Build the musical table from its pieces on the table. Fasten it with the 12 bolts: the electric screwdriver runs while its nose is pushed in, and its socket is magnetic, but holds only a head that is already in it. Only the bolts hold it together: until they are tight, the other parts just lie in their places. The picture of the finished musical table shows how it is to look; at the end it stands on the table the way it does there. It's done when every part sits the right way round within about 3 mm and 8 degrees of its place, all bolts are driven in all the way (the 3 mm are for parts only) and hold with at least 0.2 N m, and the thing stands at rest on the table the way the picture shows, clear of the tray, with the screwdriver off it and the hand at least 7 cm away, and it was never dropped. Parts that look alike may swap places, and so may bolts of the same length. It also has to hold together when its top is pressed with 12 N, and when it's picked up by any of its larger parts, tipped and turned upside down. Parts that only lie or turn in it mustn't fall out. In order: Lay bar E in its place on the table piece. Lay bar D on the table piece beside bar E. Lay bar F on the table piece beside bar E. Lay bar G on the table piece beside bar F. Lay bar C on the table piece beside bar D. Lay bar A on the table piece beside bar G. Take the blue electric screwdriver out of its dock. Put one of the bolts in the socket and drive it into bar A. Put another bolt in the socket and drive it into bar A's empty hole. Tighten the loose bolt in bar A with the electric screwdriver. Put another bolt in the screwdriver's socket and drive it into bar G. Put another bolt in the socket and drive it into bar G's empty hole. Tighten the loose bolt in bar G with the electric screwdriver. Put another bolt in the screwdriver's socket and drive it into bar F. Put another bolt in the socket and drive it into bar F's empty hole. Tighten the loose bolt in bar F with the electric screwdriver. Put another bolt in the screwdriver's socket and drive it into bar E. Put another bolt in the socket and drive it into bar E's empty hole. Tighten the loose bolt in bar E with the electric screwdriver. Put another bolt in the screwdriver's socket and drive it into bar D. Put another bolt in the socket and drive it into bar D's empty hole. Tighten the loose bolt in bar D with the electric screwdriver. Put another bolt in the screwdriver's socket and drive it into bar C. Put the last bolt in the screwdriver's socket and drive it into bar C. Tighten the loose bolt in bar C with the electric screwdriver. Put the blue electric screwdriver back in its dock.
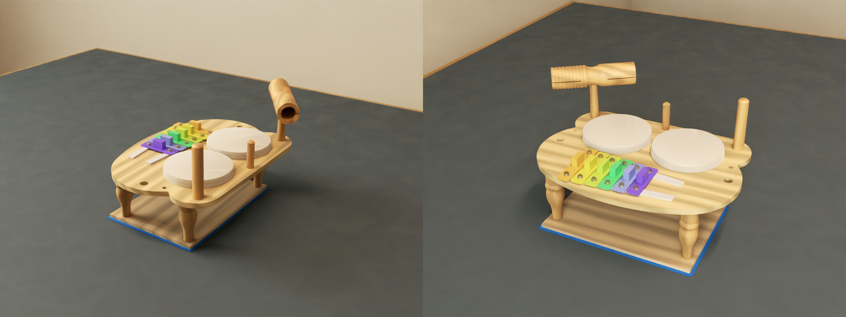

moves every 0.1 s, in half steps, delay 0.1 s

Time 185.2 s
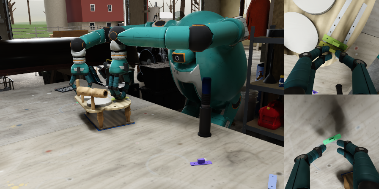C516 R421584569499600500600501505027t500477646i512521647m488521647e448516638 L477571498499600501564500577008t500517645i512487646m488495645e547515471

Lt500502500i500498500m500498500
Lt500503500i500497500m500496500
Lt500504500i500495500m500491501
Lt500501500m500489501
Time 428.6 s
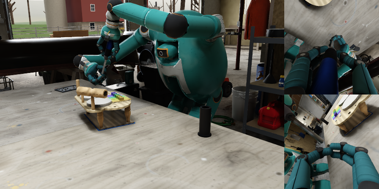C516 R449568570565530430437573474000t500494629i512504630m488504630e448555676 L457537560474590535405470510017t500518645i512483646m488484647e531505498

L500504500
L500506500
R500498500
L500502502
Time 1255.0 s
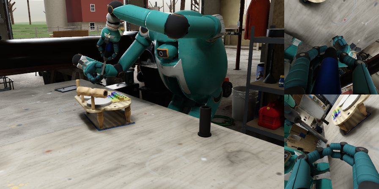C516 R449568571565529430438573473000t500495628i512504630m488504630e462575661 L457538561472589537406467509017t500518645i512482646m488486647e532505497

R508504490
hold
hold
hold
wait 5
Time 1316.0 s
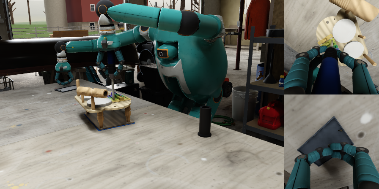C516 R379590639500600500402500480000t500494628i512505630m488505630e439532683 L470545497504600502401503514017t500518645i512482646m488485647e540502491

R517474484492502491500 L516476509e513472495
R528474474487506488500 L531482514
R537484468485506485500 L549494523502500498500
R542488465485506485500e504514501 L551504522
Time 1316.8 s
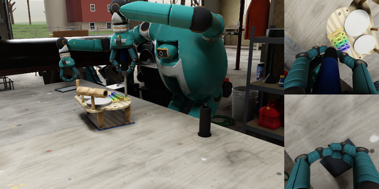C516 R395582624520595477403518486000t500494628i512505630m488505630e440535684 L481547503504600502401504514017t500518645i512482646m488485647e551500486

R541484461484506481500
R541488459484506483500
R543490459484504483500
R543488459484504481500 L502500500
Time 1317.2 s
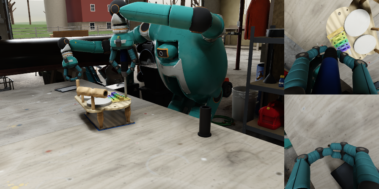C516 R405579614532588465405529487000t500494628i512505630m488505630e441538683 L481547503505600502401504515017t500518645i512482646m488485647e551500486

R543484459484506481500
R541484461484506481500 L500500500
R539486462484504481500e508528490 L498500502
R541488461486504480500 L496500501
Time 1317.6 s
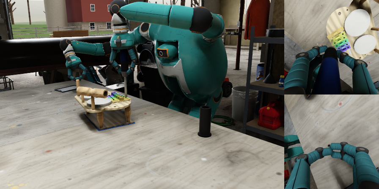C516 R414576605542578454410541487000t500494628i512505630m488505630e443543682 L481547503505600502401504515017t500518645i512482646m488485647e551500486

R543488459486504480500
R543488459486504480500 L499500496
R543488459486504480500
R541486461486504480500 L501502496
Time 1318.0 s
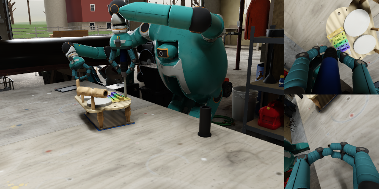C516 R422573597550568446415551485000t500494628i512505630m488505630e445549680 L481547503505600502401504515017t500518645i512482646m488485647e550500486

R542486463486504480500 L504502497
R541488461484504481500 L504506499
R541490461486504480500 L502510502
R541490459486504480500 L502512502
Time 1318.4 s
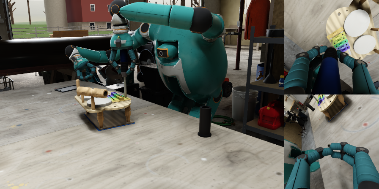C516 R432570588557553438423561481000t500494628i512505630m488505630e448555678 L481547503504600503401504514017t500518645i512482646m488486647e551500486

R539488460486504480500 L500512502
R541488459486502478500
R540488457486502480500 L500508502
R539492462489502484500
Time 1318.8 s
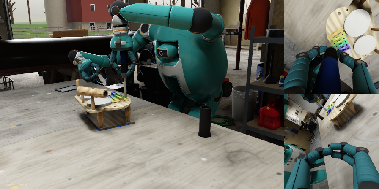C516 R441567579563537432433570476000t500494628i512505630m488505630e452562674 L481548503504600502401504514017t500518645i512482646m488486647e551501486

R533496469491502487500
R526500477494500491500
R519502484t500501500
R515504485 L502508502
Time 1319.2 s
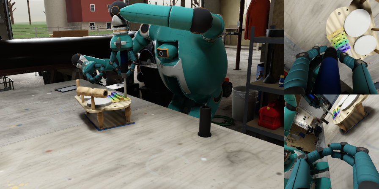C516 R447567574565530430437573473000t500494628i512505630m488505630e454566672 L481548503504600502401504514017t500518645i512482646m488486647e551501486

R513506485 Lt500474486
R509506486m500499500
R506504489 L500506502
R503502493t500501499m500498499 Lt500473486
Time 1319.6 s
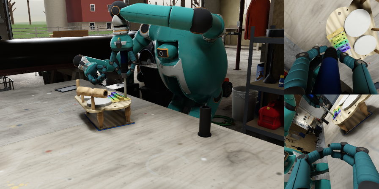C516 R449568571565530430437573473000t500495628i512505630m488505630e455567670 L481548503504600502401504514017t500518645i512482646m488486647e551501486

L500508500
hold
R500500500 L500510500
L500506500
L500502500
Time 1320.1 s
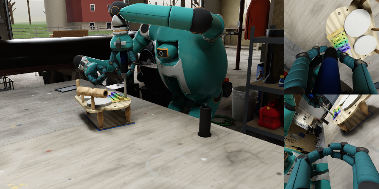C516 R449568571565530430437573473000t500495628i512505630m488504630e455567670 L481548503504600502401504514017t500518645i512482646m488486647e551501486

L500500502
L500498502
L500498502
hold
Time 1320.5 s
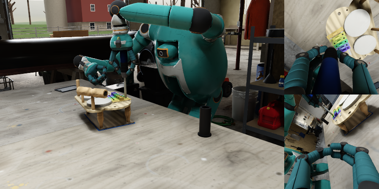C516 R449568570565530430437573473000t500495628i512505630m488504630e455567670 L481547503504600502401504514017t500518645i512482646m488486647e551501486

hold
hold
hold
hold
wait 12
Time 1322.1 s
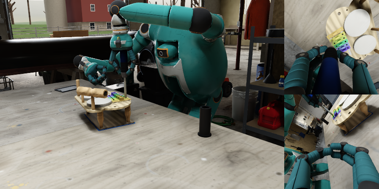C516 R449568570565530430437573473000t500495628i512505630m488504630e455567670 L481547503504600502401504514017t500518645i512482646m488486647e550500486

hold
hold
hold
hold
hold
Li500526488
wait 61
L502492500
L502482500502500500500
L498464502505500503500
L496454509507500507500
L487462529510500508500
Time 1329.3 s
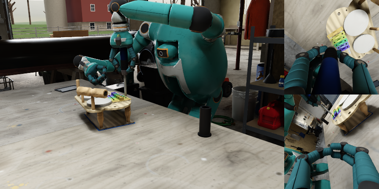C516 R449568570565530430437573473000t500495628i512505630m488504630e455567670 L481542504503600504401502515017t500518645i512482646m488486647e551498486

L478476551512500510500e489490506
L472486565513500512500
L475490570513500512500
L476496572513500512500
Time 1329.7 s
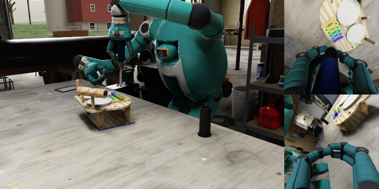C516 R449568570565530430437573473000t500495628i512505630m488504630e455567670 L475537517494599514401492514017t500518645i512482646m488486647e548498487

L474498573513500512500
L470498573514500511500
L468496576514500511500
L468494576513500512500
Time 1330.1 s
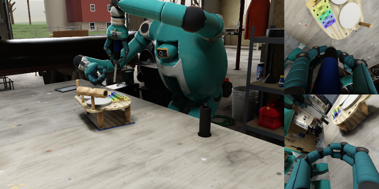C516 R449568570565530430437573473000t500495628i512505630m488504630e455567670 L469537534485596524402482513017t500518645i512482646m488486647e543500490

L468492574513500512500
L468490576513500512500
L468492576513500512500
L471496571511500512500
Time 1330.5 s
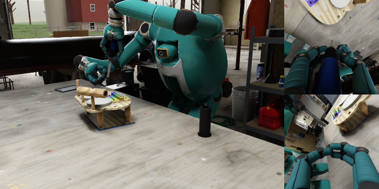C516 R449568570565530430437573473000t500495628i512505630m488504630e455567670 L462536549478592532404474511017t500518645i512482646m488486647e536502494

L476502562510500510500
L484506542507500507500
L490510520
L495510507
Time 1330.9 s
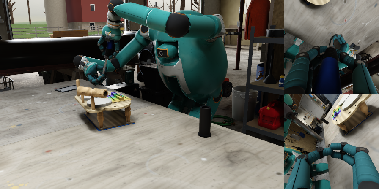C516 R449568570565530430437573473000t500495628i512505630m488504630e455567670 L457537561473589537406467509017t500518645i512482646m488486647e532505497

hold
hold
hold
hold
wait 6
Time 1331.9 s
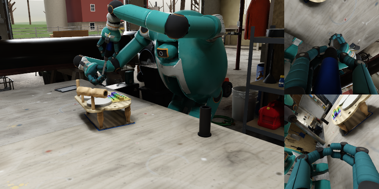C516 R449568570565530430437573473000t500495628i512505630m488504630e455567670 L457537561473589537406467509017t500518645i512482646m488486647e532505497

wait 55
L500500500502498500500
L498504500505486495500
L496508501508472490500
L496508501512468487500
L498504500512468487500
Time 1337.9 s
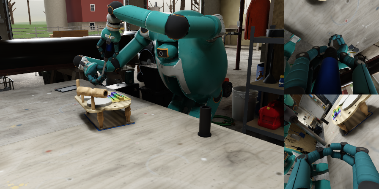C516 R449568570565530430437573473000t500495628i512505630m488504630e455567670 L456539561472588538404473491017t500518645i512482646m488486647e532506497

L498502500512466487500
L498502500512466487500
L500504500512468487500
L502504498512468487500
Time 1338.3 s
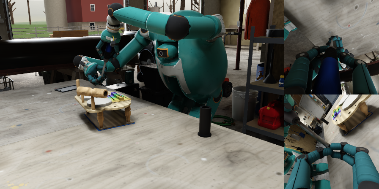C516 R449568570565530430437573473000t500495628i512505630m488504630e455567670 L456540561471587539407484465017t500518645i512482646m488486647e533506496

L502504498512468487500
L502504498512470487500
L504504499507480493500
L504504499
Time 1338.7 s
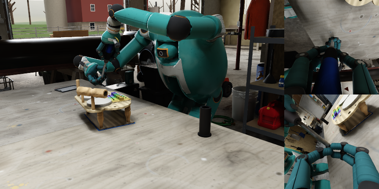C516 R449568571565530430437573473000t500495628i512506630m488504630e455567670 L456541561469587539416495446017t500518645i512482646m488486647e534507495

L502502502500500498500
hold
L499498504
L497498505
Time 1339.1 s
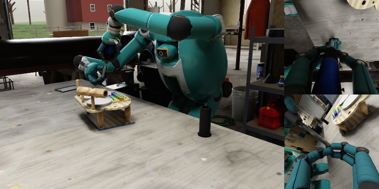C516 R449568571565530430437573473000t500495628i512506630m488504630e455567670 L457541561470587539416495446017t500518645i512482646m488486647e534507496

L496498503
Rt500501500i500498499 L496498499
L497500496
L499502496
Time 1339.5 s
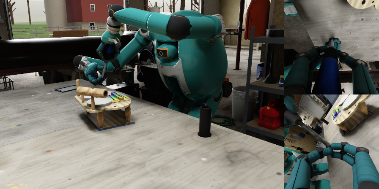C516 R449568571565530430437573473000t500495628i512506630m488504630e455567670 L456541560470587539416496446017t500518645i512482646m488486647e533506496

L504502497
L506502499
L505500503
L503500505
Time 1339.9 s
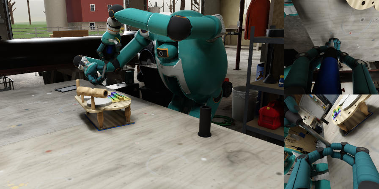C516 R449568570565530430437573473000t500495628i512506630m488504630e455567670 L457541560470587539416495446017t500518645i512482646m488486647e534507495

L499498506
L495498507
L495498503
L496498499502502502500
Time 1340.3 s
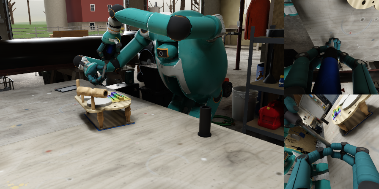C516 R449568571565530430437573473000t500495628i512506630m488504630e455567670 L456541561470587538416495446017t500518645i512482646m488486647e533506496

L498500498497514507500
L500500500492528512500
L500500502488534513500
L501498504488534513500
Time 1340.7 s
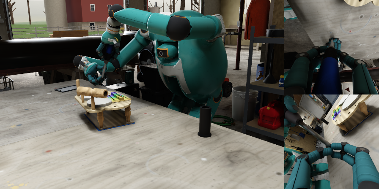C516 R449568571565530430437573473000t500495628i512506630m488504630e455567670 L456541560471587539410489458017t500518645i512482646m488486647e533507496

L501498504489534514500
L500500502489532514500
L500500502488532513500
L500500502488534513500
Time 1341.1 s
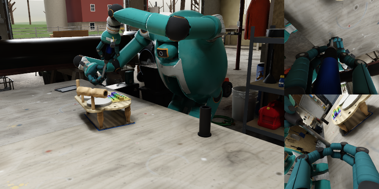C516 R449568571565530430437573473000t500495628i512505630m488504630e455567670 L457541561472588538404475487017t500518645i512482646m488486647e532507497

L500500502488534513500
L500500502490532512500
L500498502491532514500
L500500502489534514500
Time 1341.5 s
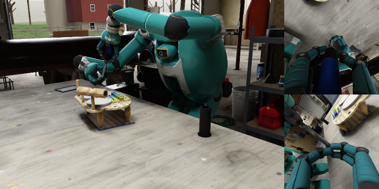C516 R449568571565530430437573473000t500495628i512505630m488504630e455567670 L457541561473589537406467510017t500518645i512482646m488486647e532507497

L500500502488534513500m500515493
L500500502488534513500
L500500502488534513500
L500500502488532513500
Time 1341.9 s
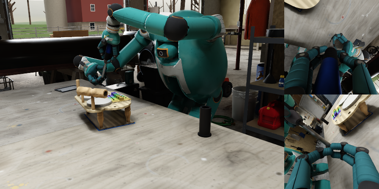C516 R449568571565530430437573473000t500495628i512505630m488504630e455567670 L457541561473590535418460540017t500518645i512482646m488486647e531507498

L500500502490532512500
L500500502490530512500
L500500502493520507500
hold
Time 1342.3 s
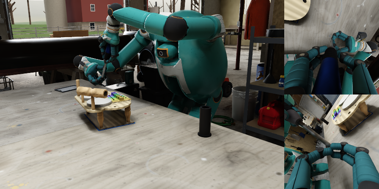C516 R449568571565530430437573473000t500495628i512505630m488504630e455567670 L457541561473590534431457558017t500517645i512482646m488486647e531507498

hold
hold
Le496524503
hold
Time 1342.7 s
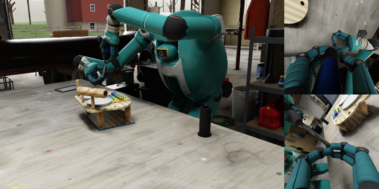C516 R449568571565530430437573473000t500495628i512505630m488504630e455567670 L457541561473590534432458560017t500518645i512482646m488486647e530509499

hold
hold
hold
hold
L500498500m500515494
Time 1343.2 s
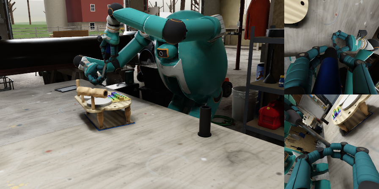C516 R449568571565530430437573473000t500495628i512505630m488504630e455567670 L457541561473590534432457559017t500518645i512482646m488486647e530510499

L502498500
L504494499
L504492497
L505488495502500502500
L507484493
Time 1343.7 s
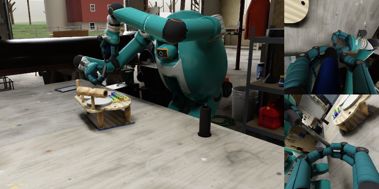C516 R449568570565530430437573473000t500495628i512505630m488504630e455567670 L458540561473590534432457559017t500518645i512482646m488486647e531509498

R500500500 L507484493
L505488495
L504492497
hold
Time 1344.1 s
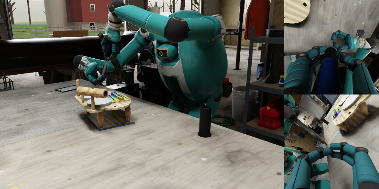C516 R449568570565530430437573473000t500495628i512504629m488504630e455567670 L459537560473590535432456559017t500518645i512482646m488486647e532508497

hold
hold
hold
hold
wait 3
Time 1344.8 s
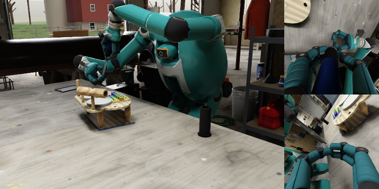C516 R449568570565530430437573473000t500495628i512504629m488504630e455567670 L459537560473590535432456559017t500518645i512482646m488486647e532508497

hold
hold
hold
hold
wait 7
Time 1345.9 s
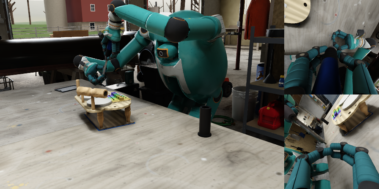C516 R449568570565530430437573473000t500495628i512504629m488504630e455567670 L459537560473590535432456559017t500518645i512482646m488486647e532508497

hold
hold
hold
hold
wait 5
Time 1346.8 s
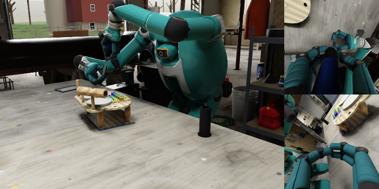C516 R449568570565530430437573473000t500495628i512504629m488504630e455567670 L459537560473590535432456559017t500518645i512482646m488486647e532508497

hold
hold
hold
hold
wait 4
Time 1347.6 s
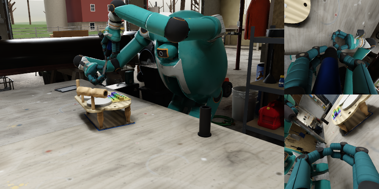C516 R449568570565530430437573473000t500495628i512504629m488504630e455567670 L459537560473590535432456559017t500518645i512482646m488486647e532508497

hold
hold
hold
hold
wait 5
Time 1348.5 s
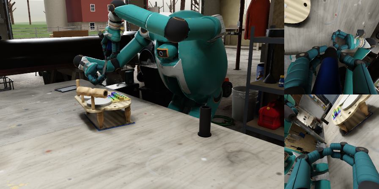C516 R449568570565530430437573473000t500495628i512504629m488504630e455567670 L459537560473590535432456559017t500518645i512482646m488486647e532508497

hold
hold
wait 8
L502498500500498500500
L504496497
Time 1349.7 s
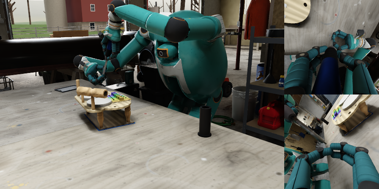C516 R449568570565530430437573473000t500495628i512504629m488504630e455567670 L459537560473590535432456558017t500518645i512482646m488486647e532508497

L504494491500498498500
L509494476499494494500
R496500503 L517494460496490491500
R486496513 L521496451496488489500
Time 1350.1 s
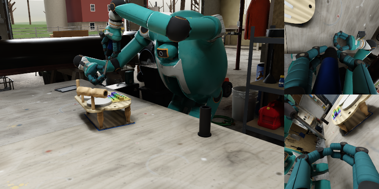C516 R449568571565530430437573473000t500495628i512504629m488504630e455567670 L461536554475591533427460556017t500518645i512482646m488486647e534507495

R474492523503500504500 L524500446495486487500
R459496539508500511500 L524502446495486487500
R447500549513500516500 L524504448493486487500
R436506558518498521500 L524504448493486487500
